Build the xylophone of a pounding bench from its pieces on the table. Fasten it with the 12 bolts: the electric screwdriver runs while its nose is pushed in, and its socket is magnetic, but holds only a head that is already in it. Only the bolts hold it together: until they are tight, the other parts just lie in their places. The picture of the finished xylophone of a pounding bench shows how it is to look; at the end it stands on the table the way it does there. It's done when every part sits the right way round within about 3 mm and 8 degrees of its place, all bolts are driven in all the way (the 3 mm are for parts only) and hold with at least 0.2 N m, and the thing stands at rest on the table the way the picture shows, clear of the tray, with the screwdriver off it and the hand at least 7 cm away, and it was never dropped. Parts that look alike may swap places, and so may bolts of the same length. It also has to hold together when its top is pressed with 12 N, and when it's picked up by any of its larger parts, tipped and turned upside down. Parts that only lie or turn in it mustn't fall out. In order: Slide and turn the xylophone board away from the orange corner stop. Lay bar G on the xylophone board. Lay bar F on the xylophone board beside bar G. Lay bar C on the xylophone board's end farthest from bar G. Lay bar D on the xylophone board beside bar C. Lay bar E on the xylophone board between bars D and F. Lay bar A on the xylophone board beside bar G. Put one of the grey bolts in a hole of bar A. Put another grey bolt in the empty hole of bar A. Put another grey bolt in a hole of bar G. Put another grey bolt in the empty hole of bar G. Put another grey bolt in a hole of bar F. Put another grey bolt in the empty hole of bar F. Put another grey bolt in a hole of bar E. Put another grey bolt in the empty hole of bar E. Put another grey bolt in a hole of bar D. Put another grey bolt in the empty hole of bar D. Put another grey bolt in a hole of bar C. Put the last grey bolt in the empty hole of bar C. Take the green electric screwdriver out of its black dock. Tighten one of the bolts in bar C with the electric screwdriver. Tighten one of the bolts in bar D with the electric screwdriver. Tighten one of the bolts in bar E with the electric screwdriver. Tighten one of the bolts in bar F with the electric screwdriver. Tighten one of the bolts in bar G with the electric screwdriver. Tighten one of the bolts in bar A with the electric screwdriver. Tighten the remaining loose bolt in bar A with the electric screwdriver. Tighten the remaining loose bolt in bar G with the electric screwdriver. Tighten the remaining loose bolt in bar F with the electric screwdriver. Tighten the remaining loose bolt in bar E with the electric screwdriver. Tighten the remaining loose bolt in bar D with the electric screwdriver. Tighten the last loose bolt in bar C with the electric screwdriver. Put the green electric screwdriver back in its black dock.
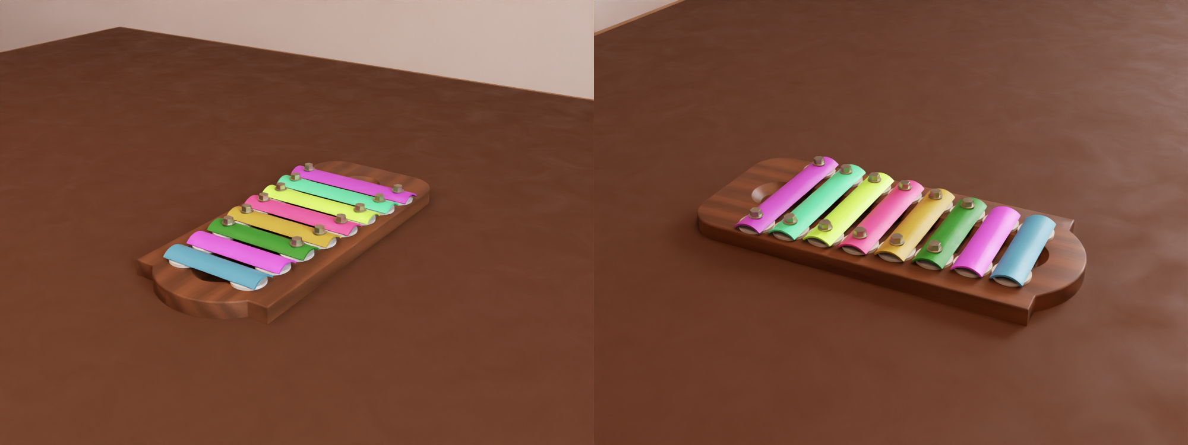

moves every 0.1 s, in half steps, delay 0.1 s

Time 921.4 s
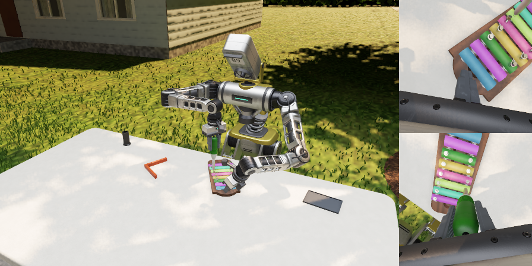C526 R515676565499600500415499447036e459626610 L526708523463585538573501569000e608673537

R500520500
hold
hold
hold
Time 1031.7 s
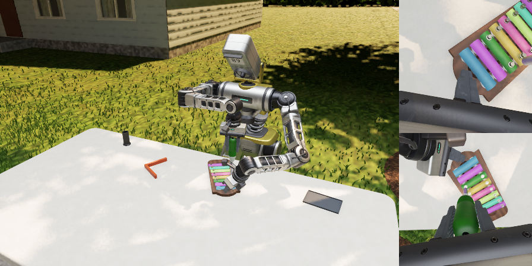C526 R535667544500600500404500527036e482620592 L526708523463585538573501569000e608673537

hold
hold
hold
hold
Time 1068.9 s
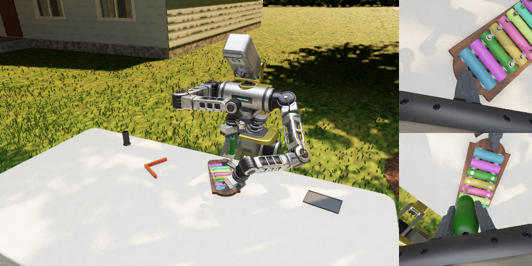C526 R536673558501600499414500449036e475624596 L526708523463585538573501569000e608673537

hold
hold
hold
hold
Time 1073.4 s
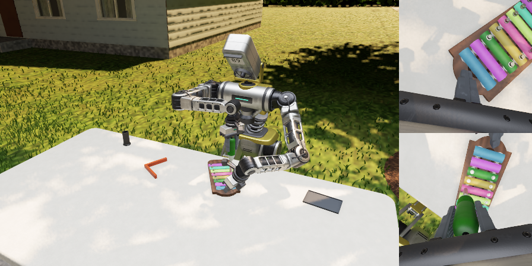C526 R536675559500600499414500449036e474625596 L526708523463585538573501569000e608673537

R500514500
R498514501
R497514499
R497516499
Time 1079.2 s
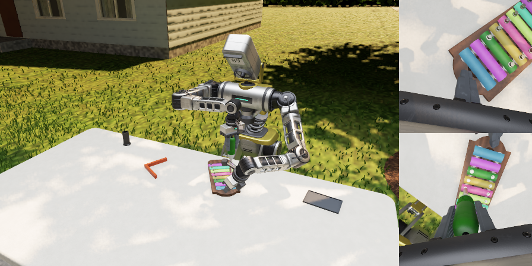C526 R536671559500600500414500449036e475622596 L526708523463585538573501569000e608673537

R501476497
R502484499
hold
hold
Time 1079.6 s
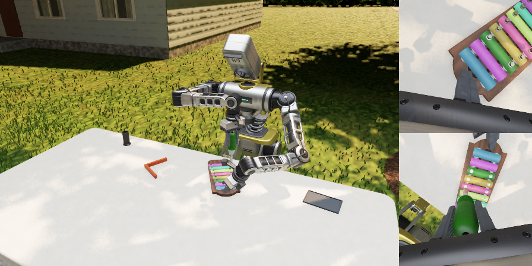C526 R536667559500600500414500449036e475621596 L526708523463585538573501569000e608673537

hold
hold
hold
hold
hold
hold
R499498498
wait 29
R500498500500498500500
R499500506500492500500
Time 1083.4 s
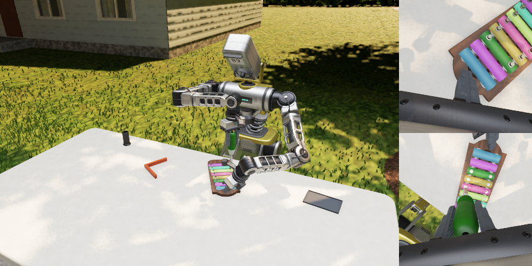C526 R536667559500600500414500449036e475621596 L526708523463585538573501569000e608673537

R500504512500484500500
R501510523500468500500
R503514534500452500500
R502510529500458500500
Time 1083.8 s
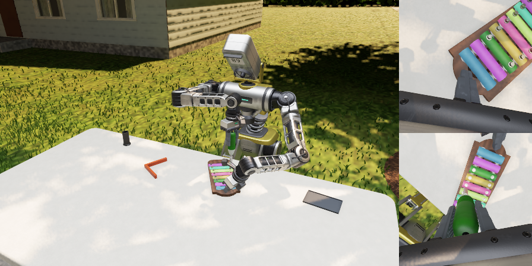C526 R536668562500600500425500434036e473622597 L526708523463585538573501569000e608673537

R500506519500474500500
R498502508500488500500
hold
hold
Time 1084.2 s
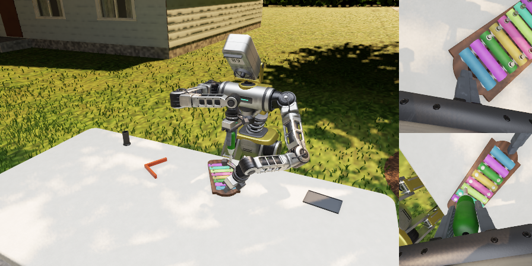C526 R536670566500600499438499421036e472623598 L526708523463585538573501569000e608673537

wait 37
R500500500
R501506502
R499510503
R498510501
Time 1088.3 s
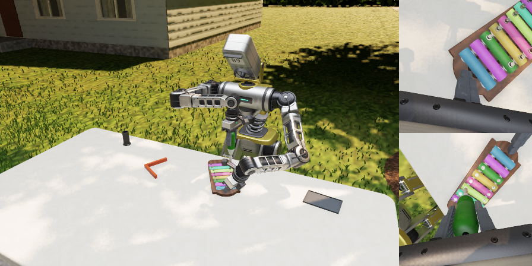C526 R536671566500600499438499421036e472624598 L526708523463585538573501569000e608673537

R499506498
R499504498
R499504498
hold
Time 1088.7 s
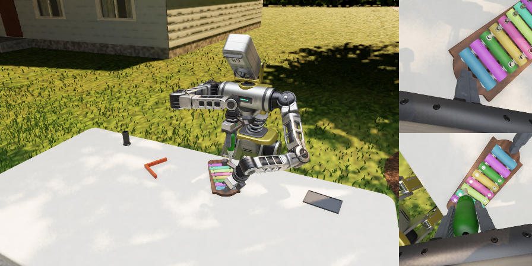C526 R536673566500600499438499422036e472625598 L526708523463585538573501569000e608673537

R499502498
R499502498
R499502498
hold
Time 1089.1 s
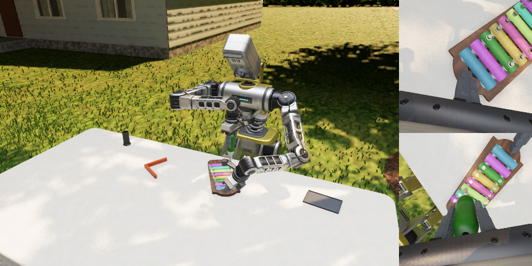C526 R536673566500600499438499421036e472625598 L526708523463585538573501569000e608673537

R498500501
hold
hold
hold
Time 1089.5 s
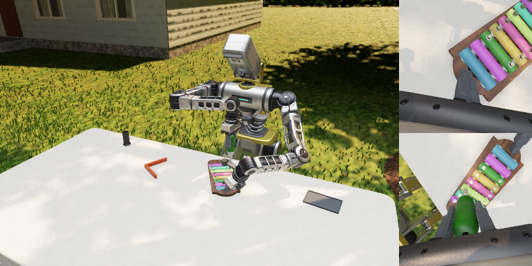C526 R536674566500600499438500422036e471625599 L526708523463585538573501569000e608673537

hold
hold
hold
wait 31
R500500500
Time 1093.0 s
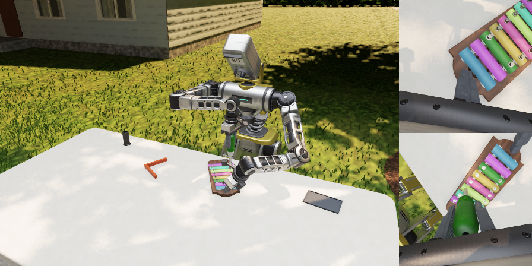C526 R536674566500600499438500422036e471625598 L526708523463585538573501569000e608673537

R500502500
R500502500
R498504501
R498504501
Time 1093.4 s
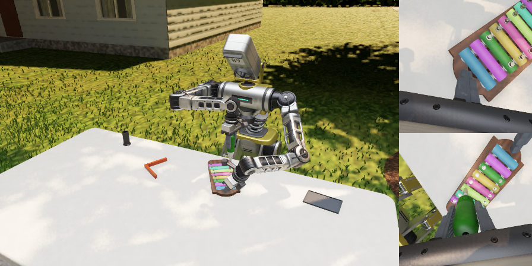C526 R536674566500600499438499421036e471626598 L526708523463585538573501569000e608673537

R498506501
R498510501
R498510501
R500510500
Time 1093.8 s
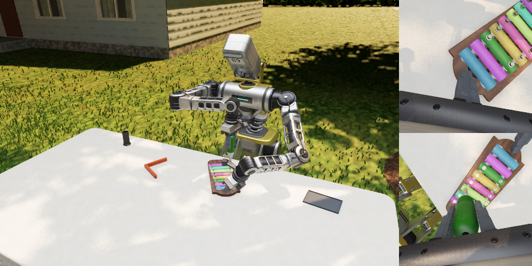C526 R536675566500600499438499422036e471626599 L526708523463585538573501569000e608673537

R499512498
R500512500
R500512500
R500512500
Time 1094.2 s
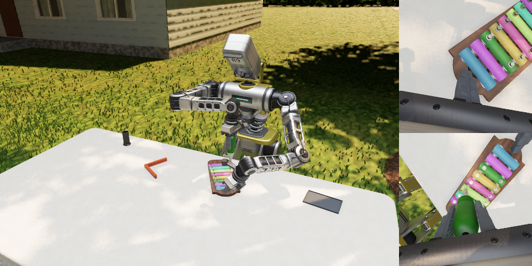C526 R536675566500600499438499422036e471626598 L526708523463585538573501569000e608673537

R500514500
R500514500
R500514500
hold
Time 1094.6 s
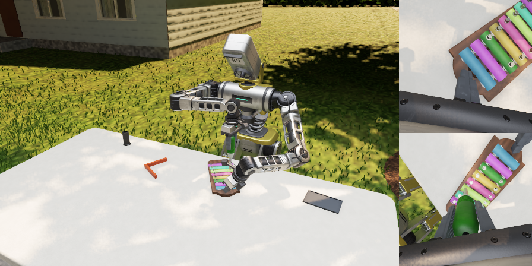C526 R536676566500600499438499422036e472626598 L526708523463585538573501569000e608673537

R500516500
hold
R500518500
hold
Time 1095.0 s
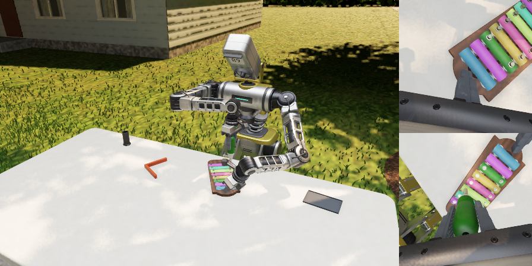C526 R536676566500600499438499422036e472626598 L526708523463585538573501569000e608673537

R500518500
hold
R500518500
hold
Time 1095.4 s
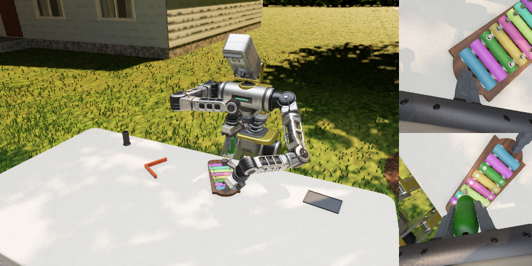C526 R536676566500600499438499421036e472626598 L526708523463585538573501569000e608673537

hold
hold
hold
hold
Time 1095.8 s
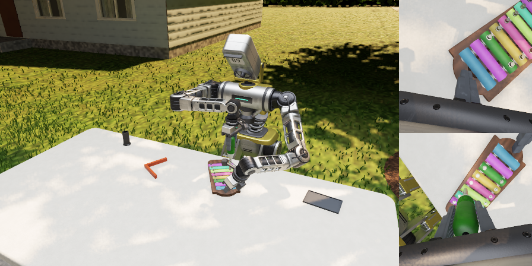C526 R536676566500600499438499421036e472627598 L526708523463585538573501569000e608673537

hold
hold
hold
hold
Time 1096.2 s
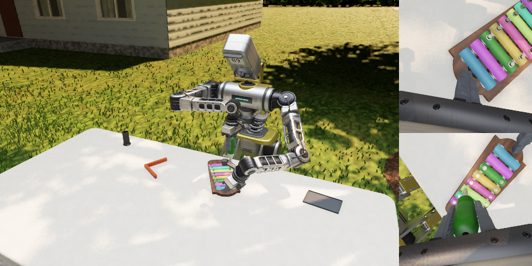C526 R536677566500600499438499421036e472627598 L526708523463585538573501569000e608673537

hold
hold
hold
hold
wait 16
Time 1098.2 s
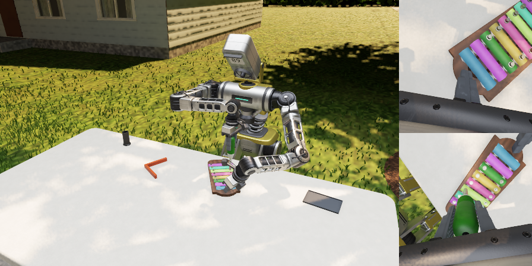C526 R536677566500600499438499422036e472627598 L526708523463585538573501569000e608673537

hold
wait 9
R500510500
R498500501
R498488501
